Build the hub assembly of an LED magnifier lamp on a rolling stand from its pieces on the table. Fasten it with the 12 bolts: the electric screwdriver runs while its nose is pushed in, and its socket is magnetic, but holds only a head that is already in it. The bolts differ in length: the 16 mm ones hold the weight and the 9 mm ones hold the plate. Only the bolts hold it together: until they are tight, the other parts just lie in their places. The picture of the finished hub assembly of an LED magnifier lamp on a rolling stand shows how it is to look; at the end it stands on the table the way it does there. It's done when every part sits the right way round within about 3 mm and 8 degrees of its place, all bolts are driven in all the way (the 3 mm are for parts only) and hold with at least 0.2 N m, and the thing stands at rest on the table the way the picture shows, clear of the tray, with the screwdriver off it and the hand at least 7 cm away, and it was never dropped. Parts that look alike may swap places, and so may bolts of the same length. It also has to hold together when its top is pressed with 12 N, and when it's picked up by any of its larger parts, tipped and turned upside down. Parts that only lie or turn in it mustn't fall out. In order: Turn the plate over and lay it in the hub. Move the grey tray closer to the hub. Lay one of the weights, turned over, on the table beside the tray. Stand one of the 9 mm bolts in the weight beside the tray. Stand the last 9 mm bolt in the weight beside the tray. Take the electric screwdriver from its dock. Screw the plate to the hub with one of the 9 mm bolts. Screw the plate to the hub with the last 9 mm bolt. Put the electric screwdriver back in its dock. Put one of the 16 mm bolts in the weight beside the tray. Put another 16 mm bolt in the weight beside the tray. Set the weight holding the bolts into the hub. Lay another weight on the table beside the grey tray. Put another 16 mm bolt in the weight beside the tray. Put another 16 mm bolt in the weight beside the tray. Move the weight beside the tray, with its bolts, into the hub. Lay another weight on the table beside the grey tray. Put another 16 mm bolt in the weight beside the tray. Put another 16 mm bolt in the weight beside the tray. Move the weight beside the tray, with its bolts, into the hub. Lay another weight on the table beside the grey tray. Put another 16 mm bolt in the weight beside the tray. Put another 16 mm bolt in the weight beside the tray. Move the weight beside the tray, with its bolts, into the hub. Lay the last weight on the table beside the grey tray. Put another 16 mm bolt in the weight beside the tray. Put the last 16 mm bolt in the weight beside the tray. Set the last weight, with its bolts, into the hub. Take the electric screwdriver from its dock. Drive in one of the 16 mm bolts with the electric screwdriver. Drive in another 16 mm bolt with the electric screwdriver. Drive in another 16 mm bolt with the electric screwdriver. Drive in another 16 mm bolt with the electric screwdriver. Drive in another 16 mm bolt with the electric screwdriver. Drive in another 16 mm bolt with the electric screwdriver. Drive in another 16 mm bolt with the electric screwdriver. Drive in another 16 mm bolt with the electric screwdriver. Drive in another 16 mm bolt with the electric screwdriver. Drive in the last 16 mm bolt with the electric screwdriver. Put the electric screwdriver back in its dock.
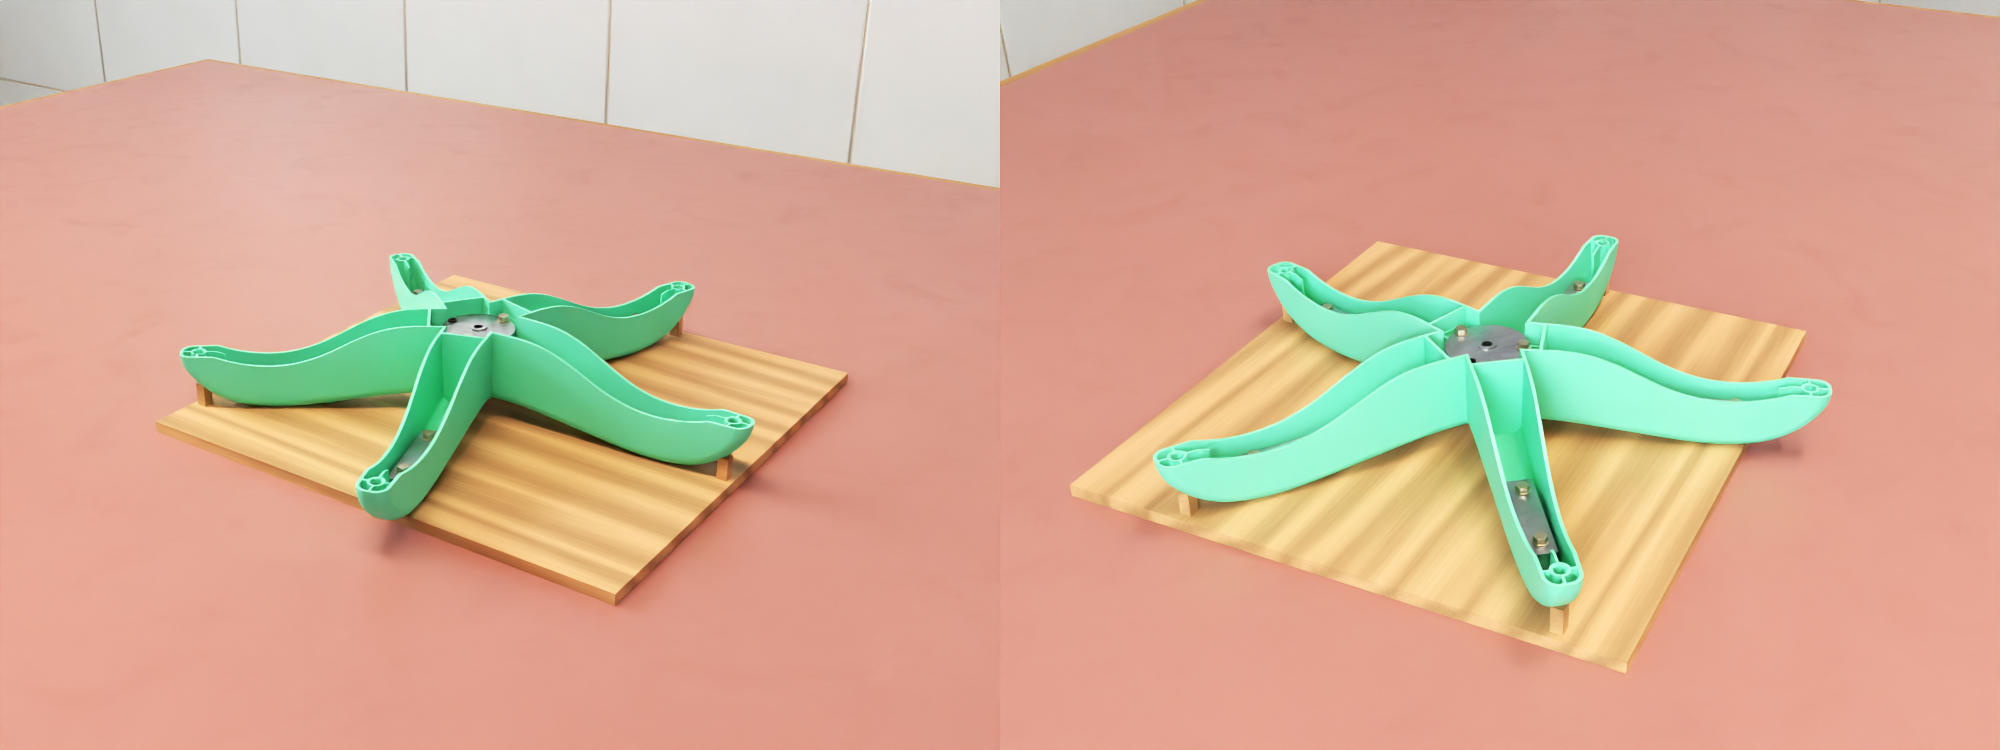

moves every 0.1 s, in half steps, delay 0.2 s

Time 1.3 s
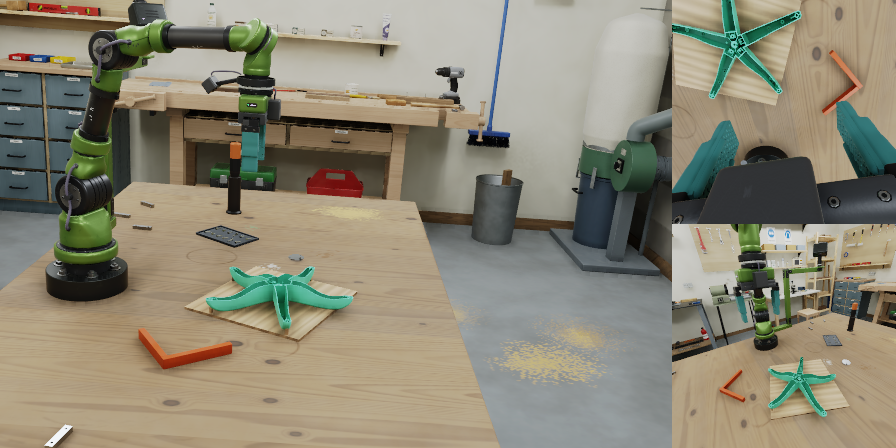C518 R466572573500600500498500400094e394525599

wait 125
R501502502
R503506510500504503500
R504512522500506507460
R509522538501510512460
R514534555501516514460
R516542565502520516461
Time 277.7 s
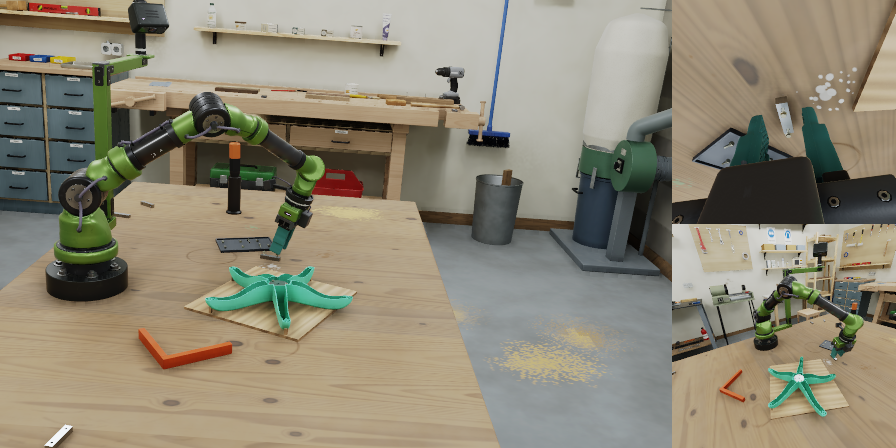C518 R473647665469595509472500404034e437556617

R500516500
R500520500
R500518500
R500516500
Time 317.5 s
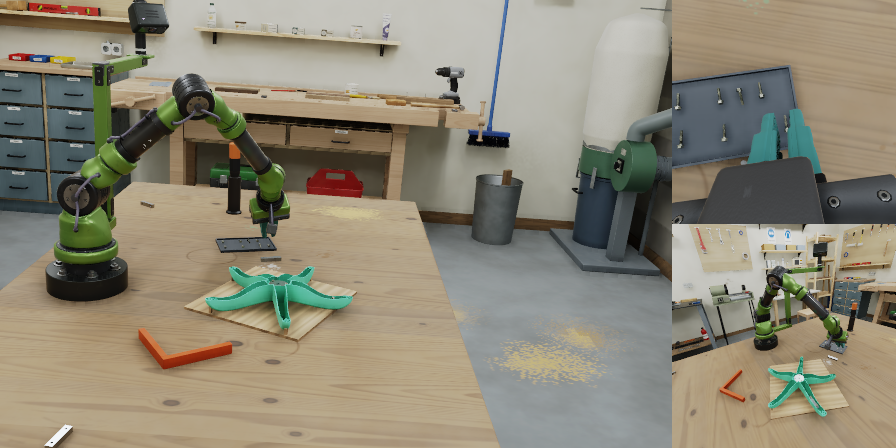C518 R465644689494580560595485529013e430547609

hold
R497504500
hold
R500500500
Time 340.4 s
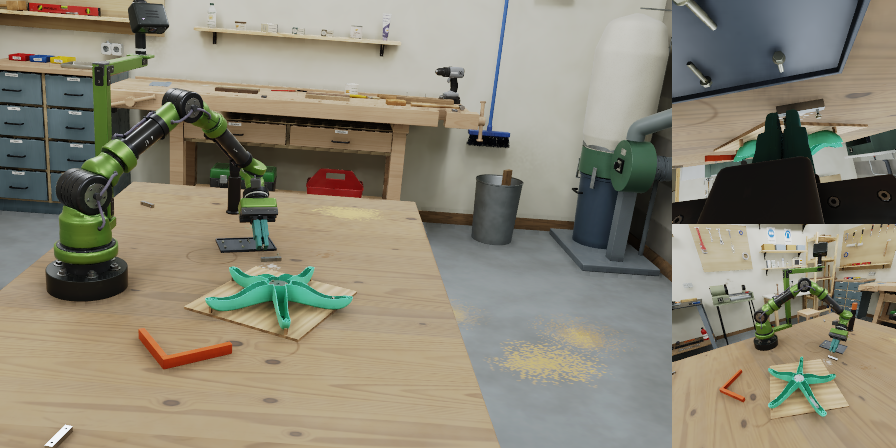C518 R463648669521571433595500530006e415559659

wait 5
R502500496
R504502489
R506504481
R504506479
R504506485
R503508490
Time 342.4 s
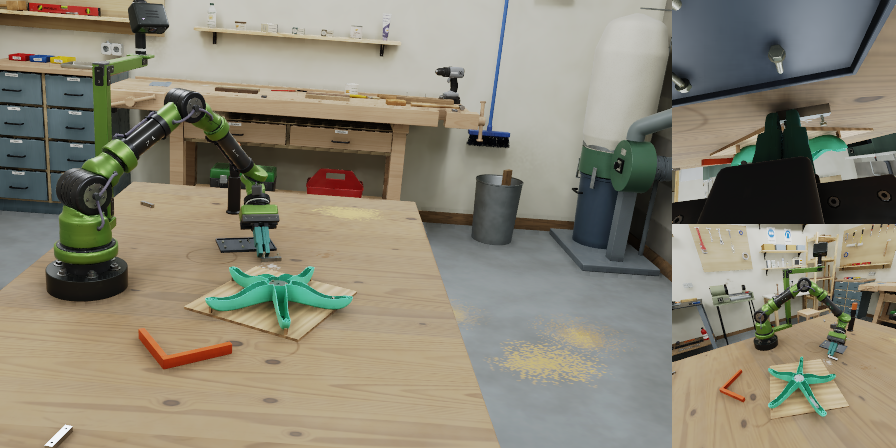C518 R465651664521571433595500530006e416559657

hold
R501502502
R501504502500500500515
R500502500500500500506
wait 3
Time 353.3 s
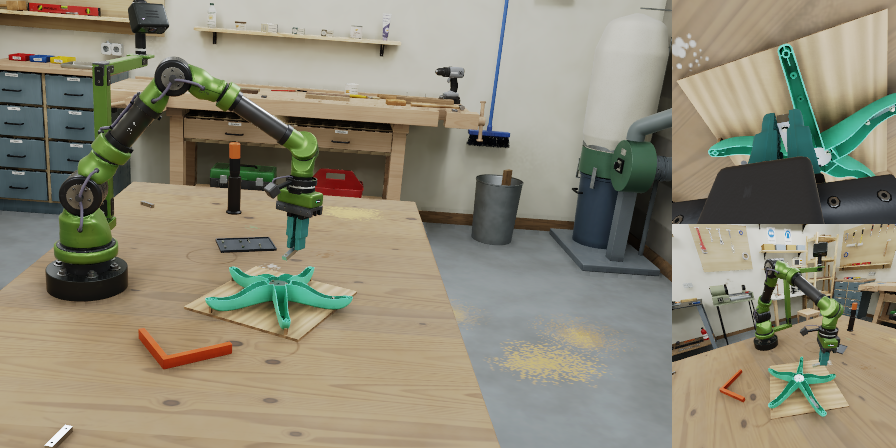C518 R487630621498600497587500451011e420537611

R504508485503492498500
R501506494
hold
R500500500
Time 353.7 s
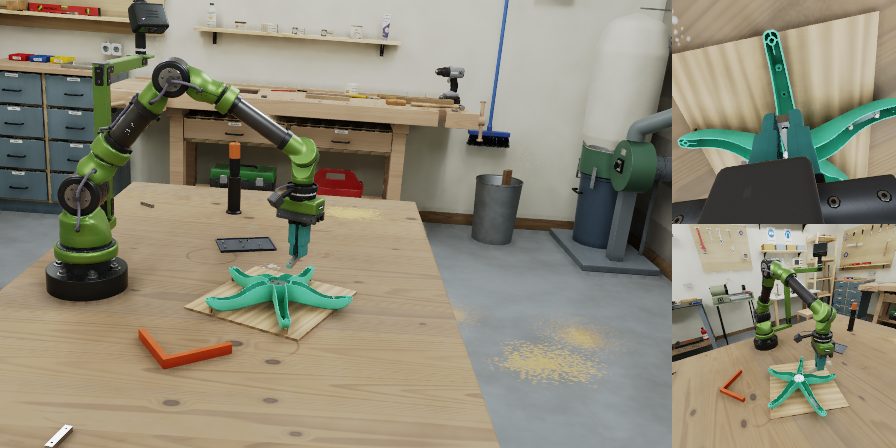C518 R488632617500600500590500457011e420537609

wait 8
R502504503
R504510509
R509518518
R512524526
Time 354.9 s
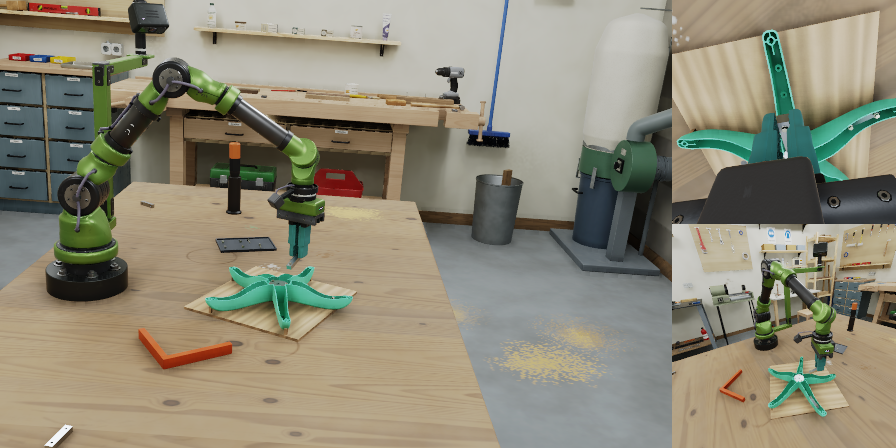C518 R488633618500600500590500457011e421538609

R511526524
R508528517
R504526509
R502524503
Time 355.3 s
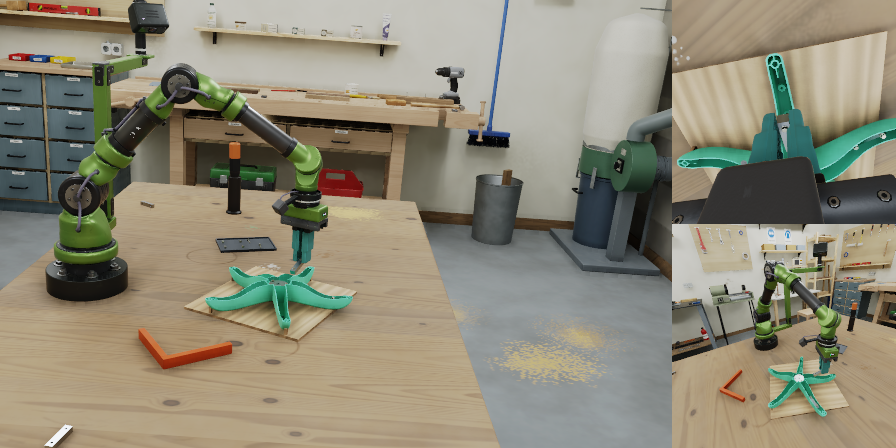C518 R490637622500600500590500457011e424541611

R501520502
R501516502
R501510502
R501508502
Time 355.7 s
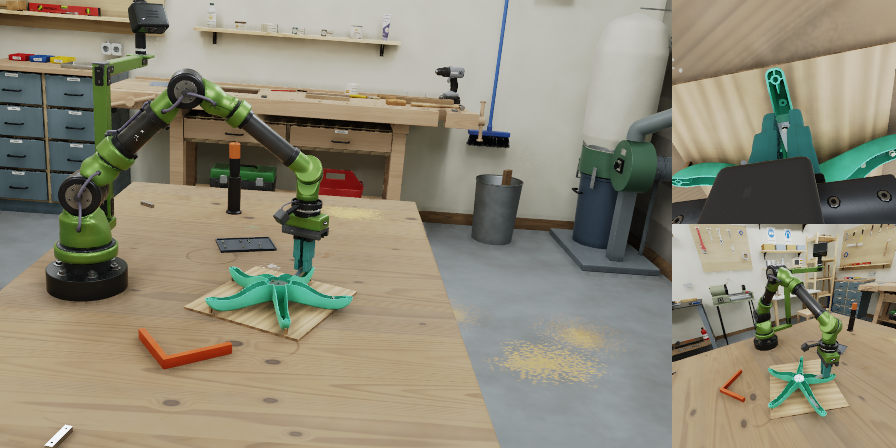C518 R491643623500600500590500457011e427543611

R501506502
hold
R500502500
hold
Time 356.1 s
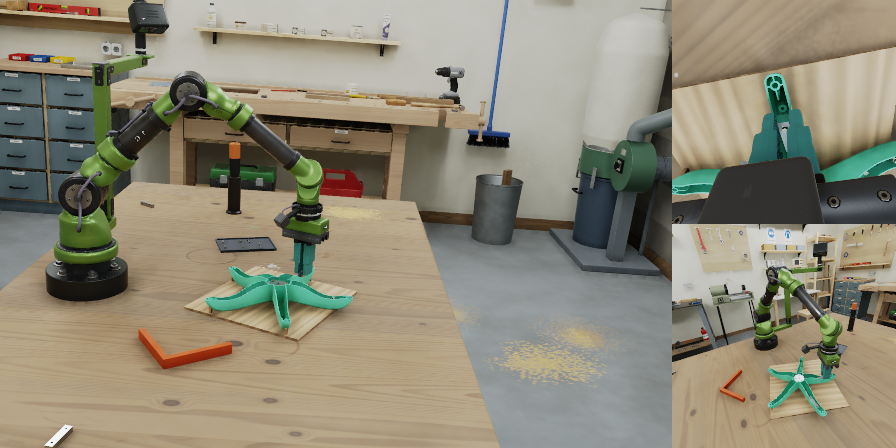C518 R491645624500600500590500457011e428544612

hold
hold
hold
hold
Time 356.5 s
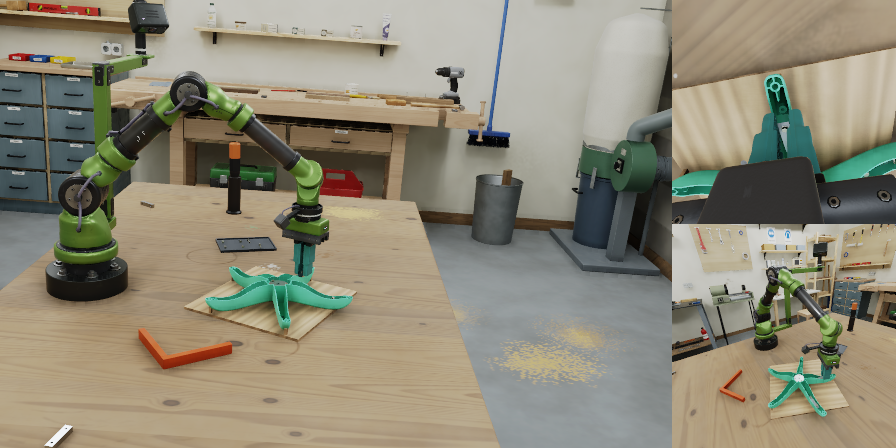C518 R491645624500600500590500457011e428544612

R500498500500500500515
R500500500500500500504
R500500500
hold
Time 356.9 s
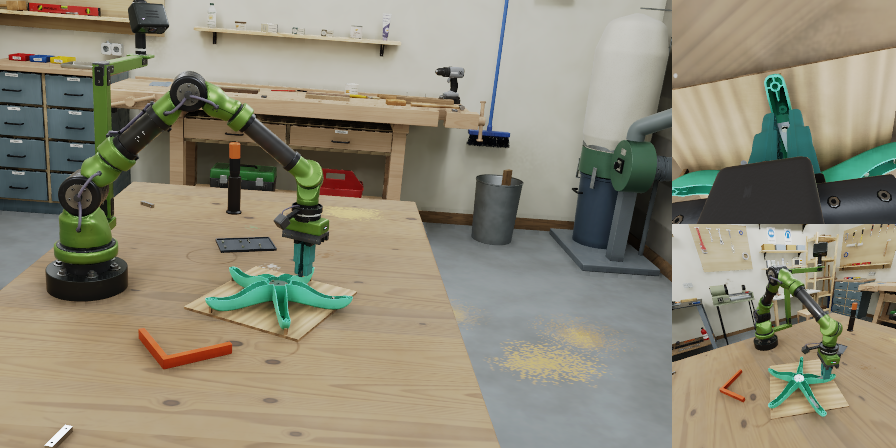C518 R491645624500600500590500457011e428544612

hold
hold
hold
hold
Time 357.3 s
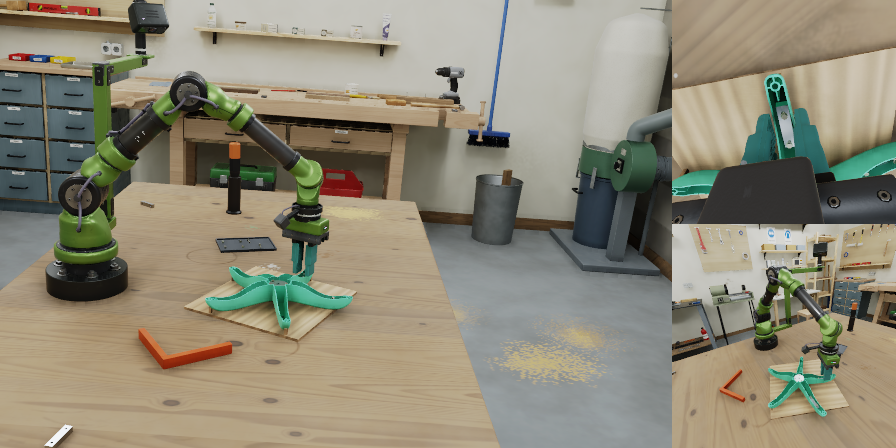C518 R491645624500600500590500457016e428544612

hold
hold
hold
hold
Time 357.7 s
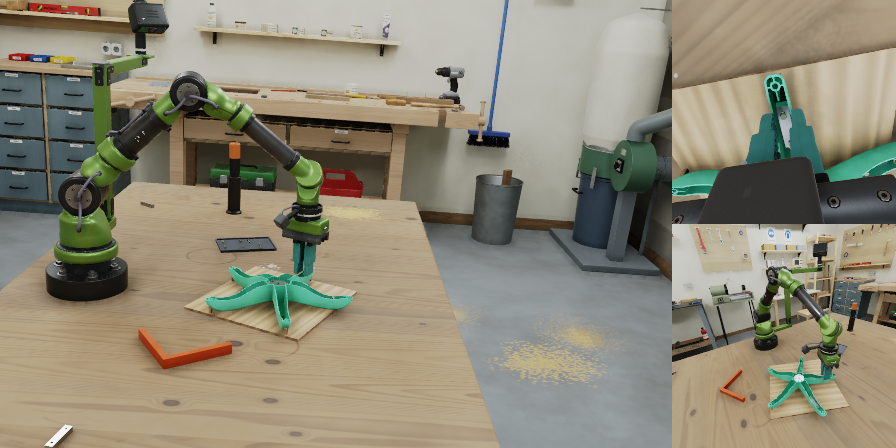C518 R491645624500600500590500457015e428544612

hold
hold
hold
hold
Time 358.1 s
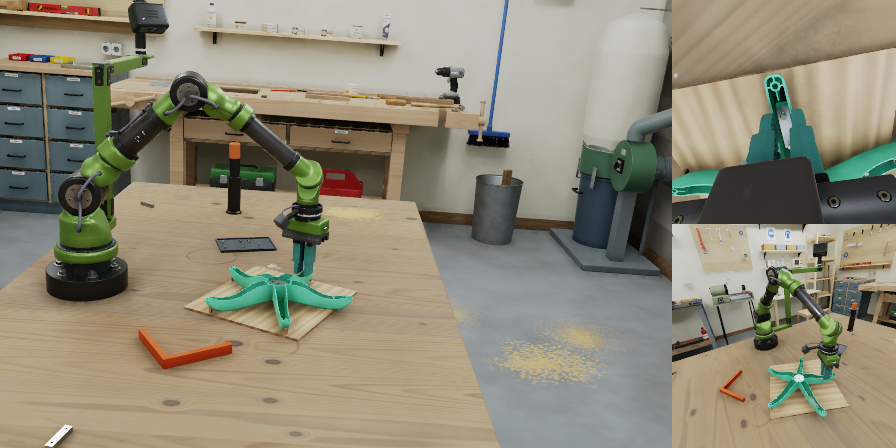C518 R491645624500600500590500457015e428544612

hold
hold
hold
hold
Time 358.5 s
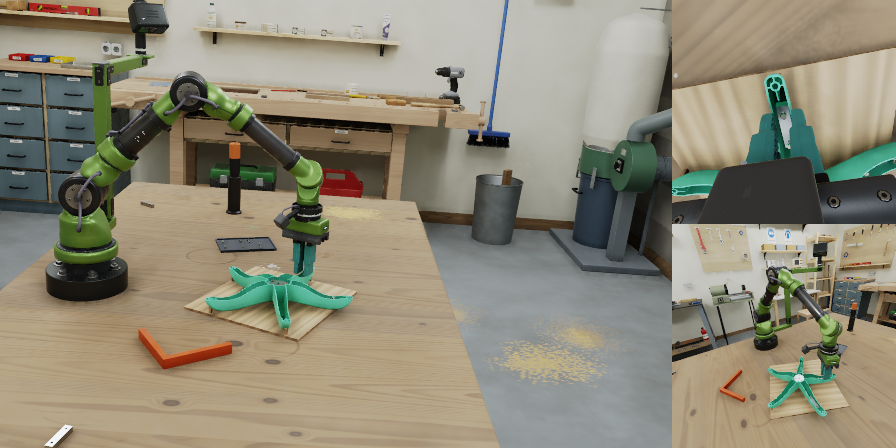C518 R491645624500600500590500457015e428544612

hold
hold
hold
hold
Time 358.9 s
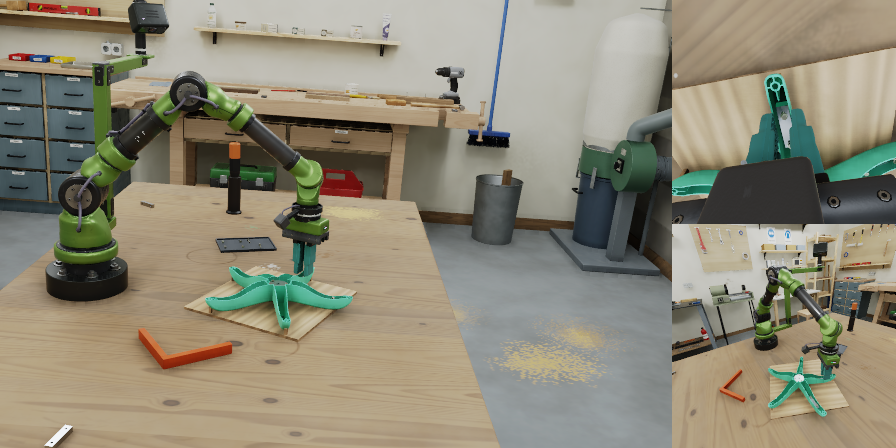C518 R491645624500600500590500457015e428544612

hold
hold
hold
hold
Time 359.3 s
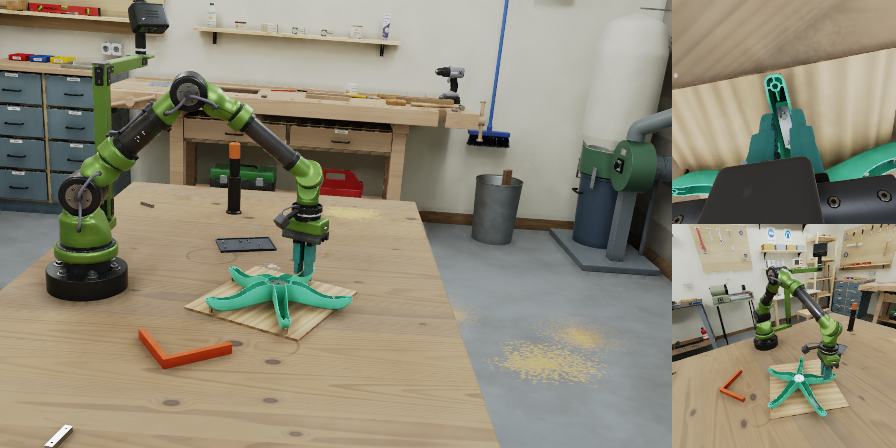C518 R491645624500600500590500457015e428544612

hold
hold
hold
hold
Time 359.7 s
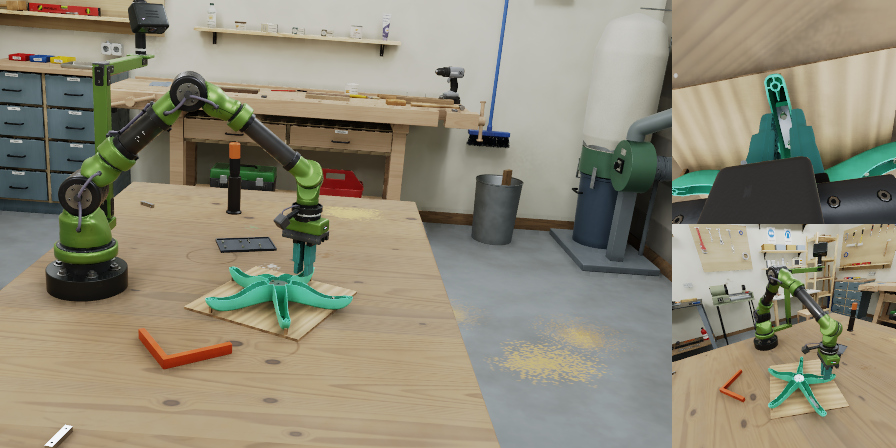C518 R491645624500600500590500457015e428544612

hold
hold
hold
hold
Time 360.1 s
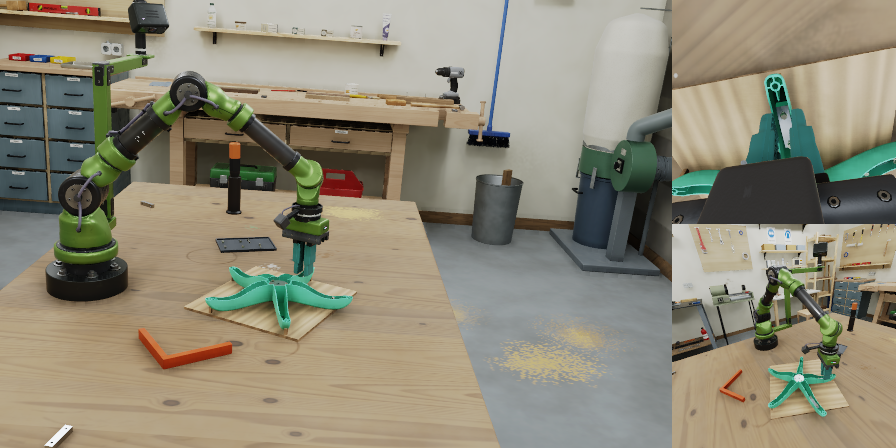C518 R491645624500600500590500457015e428544612

hold
hold
hold
hold
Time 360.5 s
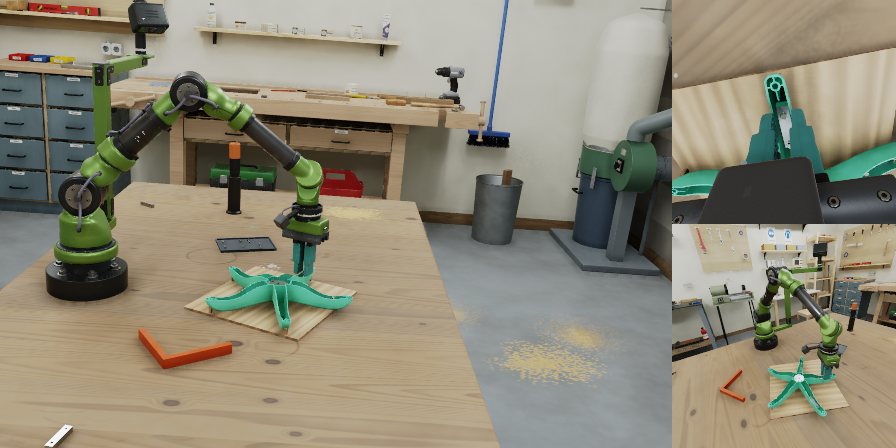C518 R491645624500600500590500457015e428544612

hold
hold
hold
hold
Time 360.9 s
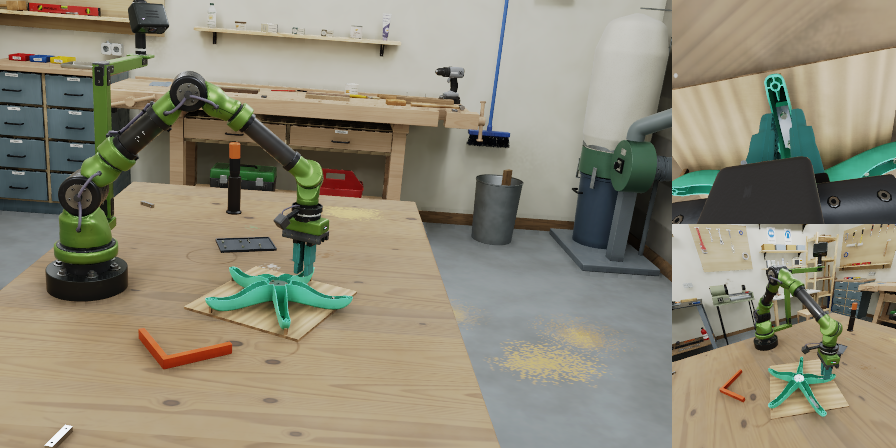C518 R491645624500600500590500457015e428544612

hold
hold
hold
hold
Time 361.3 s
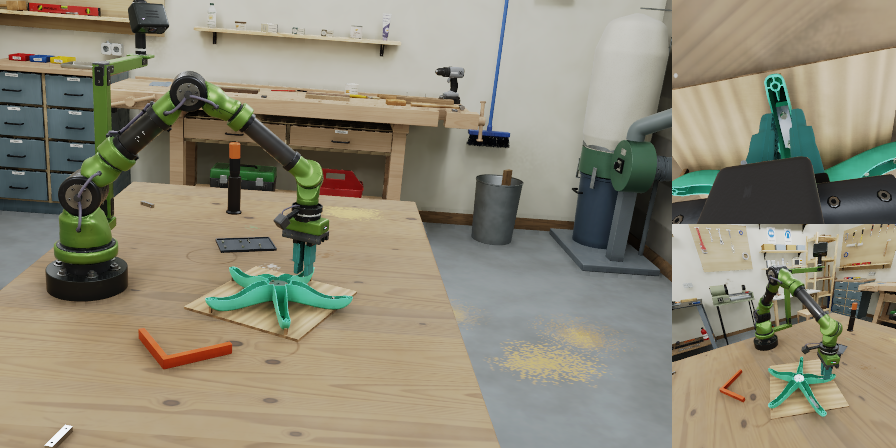C518 R491645624500600500590500457015e428544612

hold
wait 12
R500494500
R500486500
R500476500
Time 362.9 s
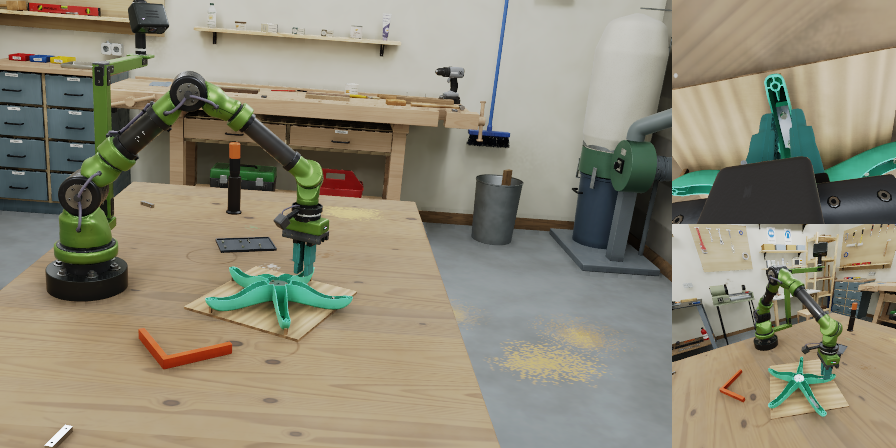C518 R491645624500600500590500457015e428544612

R498466504500500500529
R493460510502496499500
R484460522502494499500
R470468537504490499500
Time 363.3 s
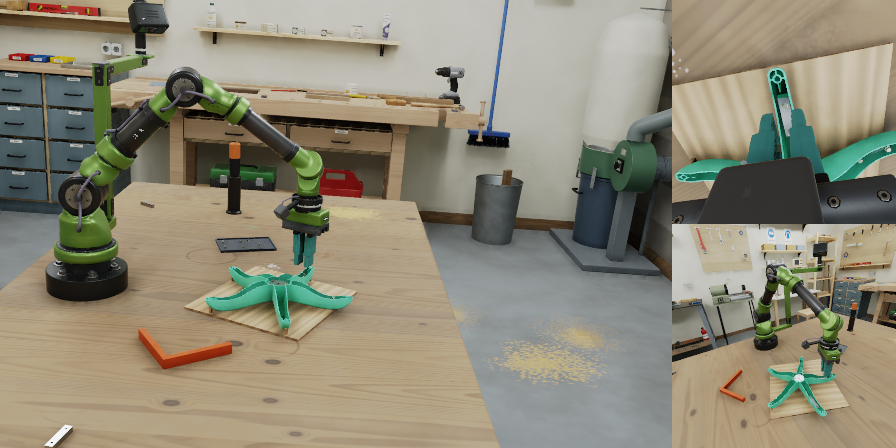C518 R491639624500600500590500457015e426542612

R457476552506484498500
R448482561508482497500
R445488566509480498500
R444490569509478498500
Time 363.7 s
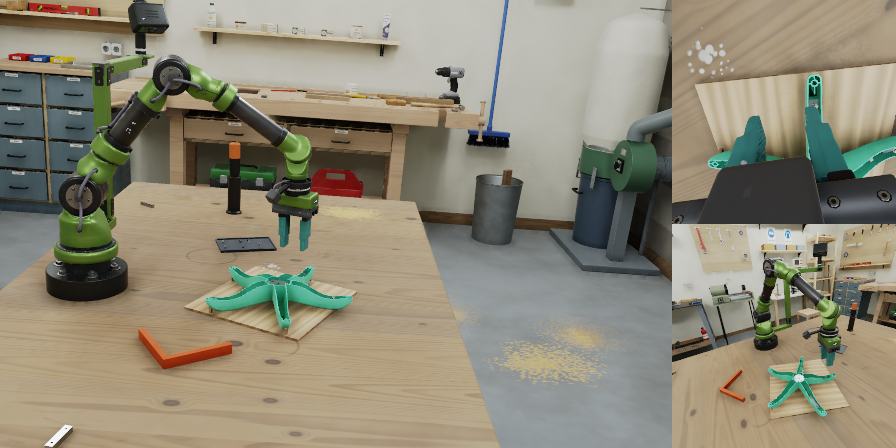C518 R483632634502600504594499466044e419537612

R446492571510478497500
R448492574512478499500
R452492576510476500500
R453494578510474500500
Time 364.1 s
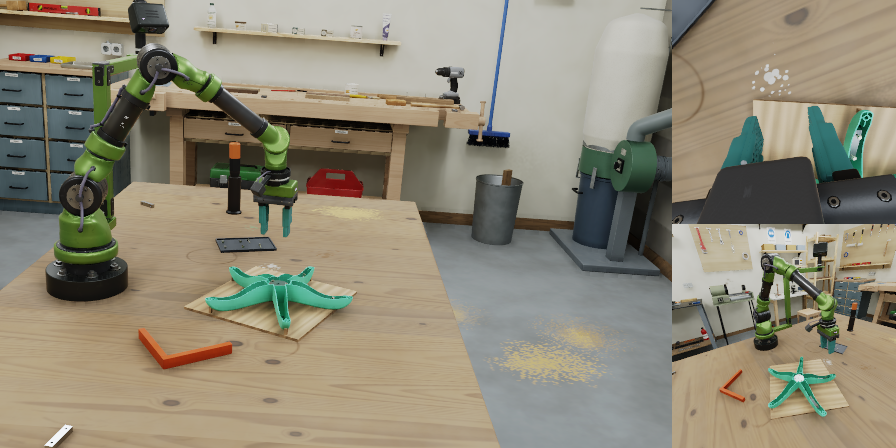C518 R471630649503599511598499482044e411532614

R453496578513476500500
R451496574513476500500
R448498574511476502500
R442498573511476502500
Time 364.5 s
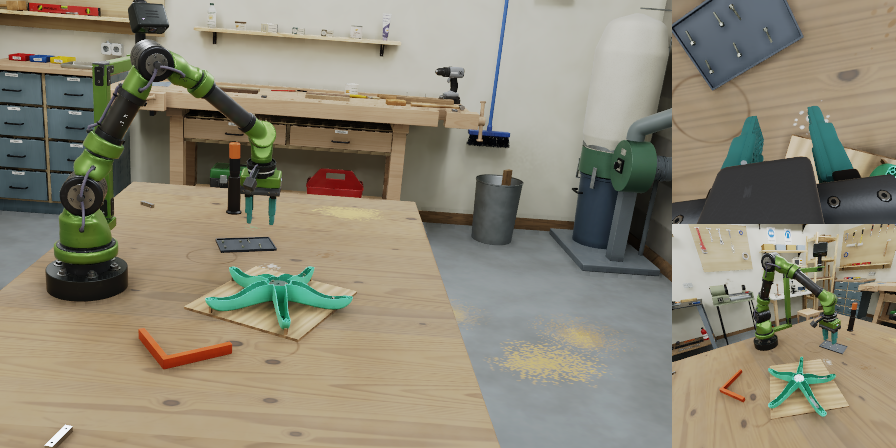C518 R459629668499598521600500504044e407530616

R440500570511474502500
R438502567511474502500
R438502564511476502500
R438502567511476504500
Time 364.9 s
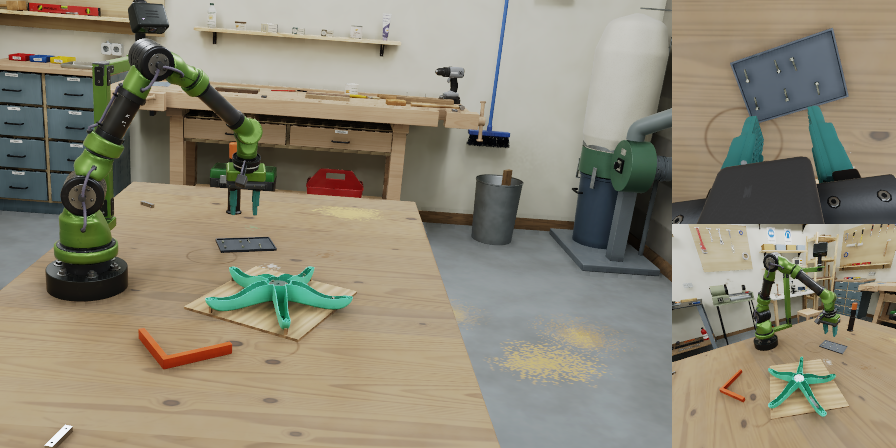C518 R448628682494596527598500521044e407531618

R439504568511476504500
R442506569511478504500
R446506571511478504500
R448506574510478503500
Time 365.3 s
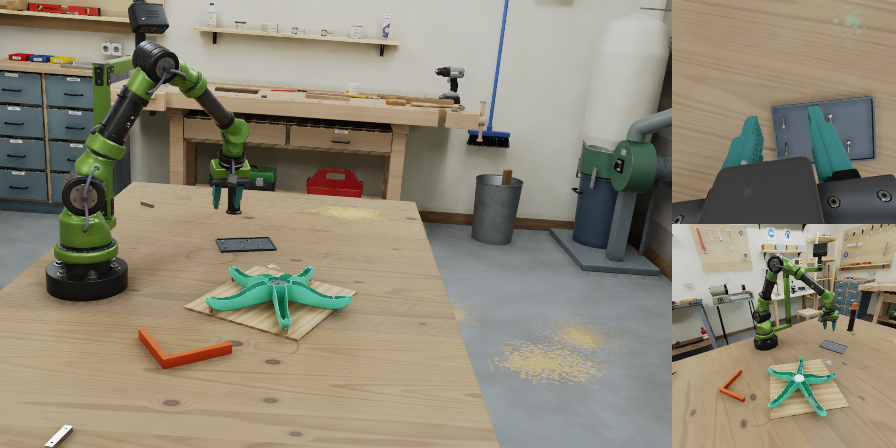C518 R434629697486593533592500538044e408532622

R448506574508480504500
R447508572509480506500
R446508571509480506500
R443508570506482505500
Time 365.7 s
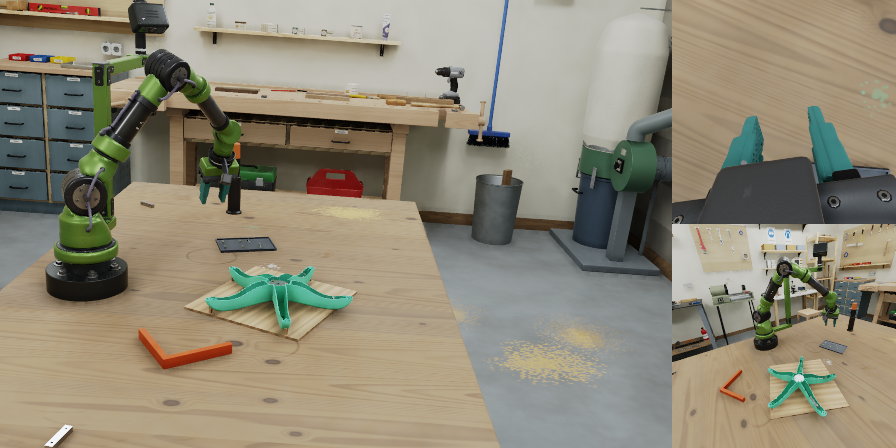C518 R422631714478590536585500553044e413537629

R439510568506482505500
R438510567506482505500
R439510566506484505500e496530551
R437512562506484505500
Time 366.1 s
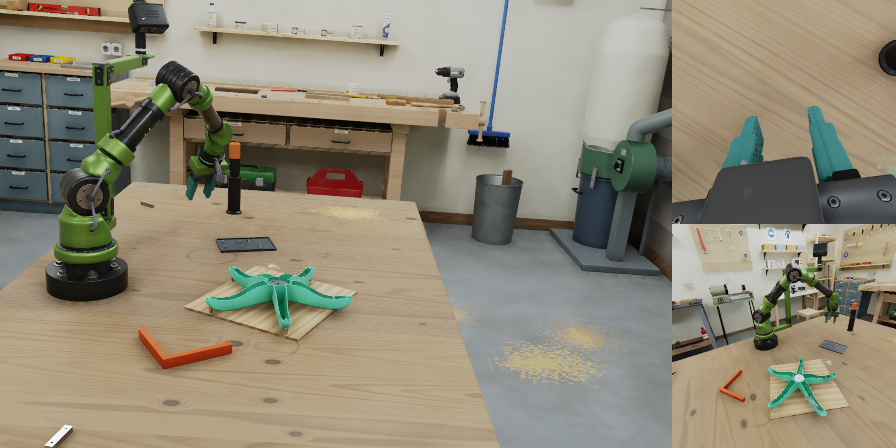C518 R409633729468587537576500565044e416543640

R434512562506484505500
R432512559506484505500
R430512557506484505500
R429512556506484505500
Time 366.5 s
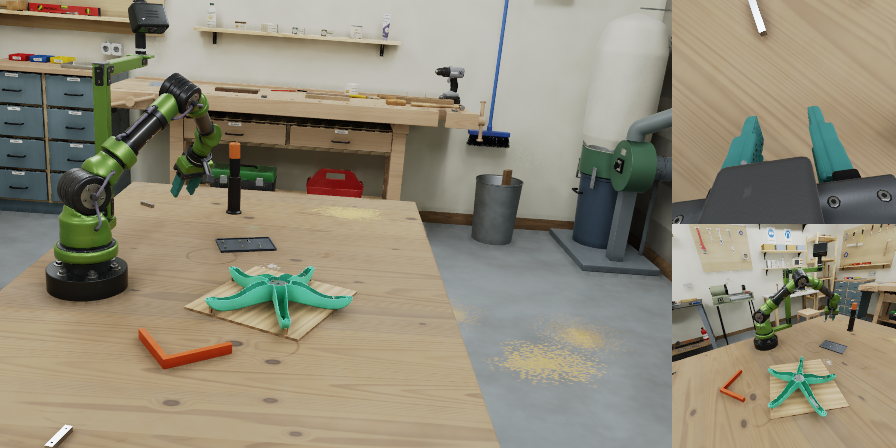C518 R395636743460584536567500574044e415551652

R428514554506484505500
R430518550505486506500
R434520542504488505500e484552542
R447520532502490503500
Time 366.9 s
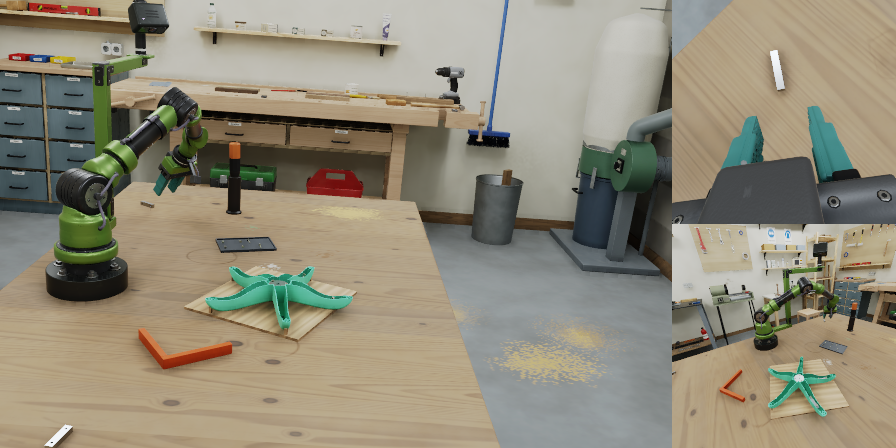C518 R379639756452581534557500582044e411561663

R461520524502494503500e495542524
R478518514
R493512508
R498506501
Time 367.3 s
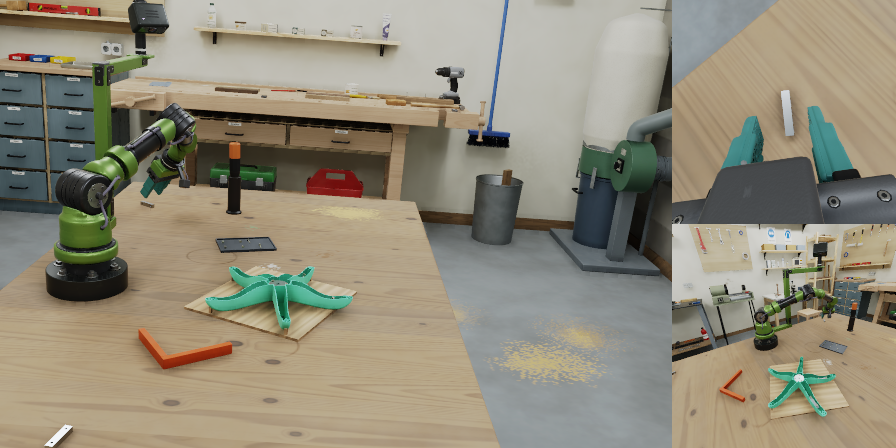C518 R368643762448579531552500586044e408571671

R500502500501498502500
hold
R500500500500500500500
hold
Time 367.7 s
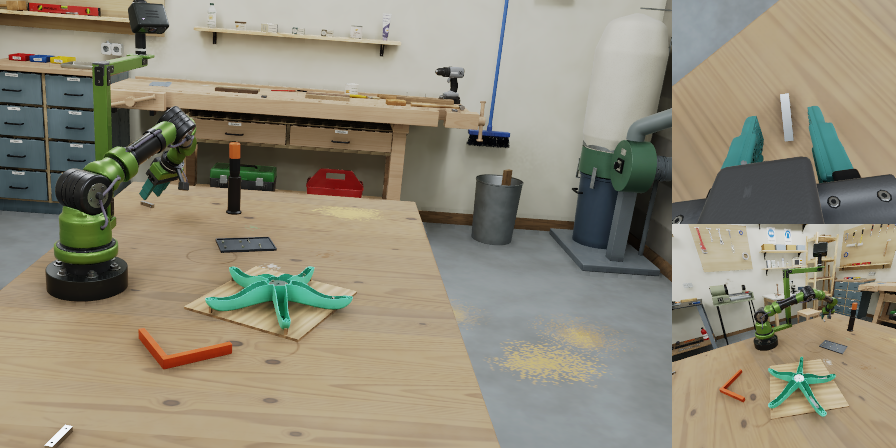C518 R367645763447579532551500586044e408574672

hold
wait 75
R500500500499500498482
R497504502496502495500e495504504
R494508505496504491500
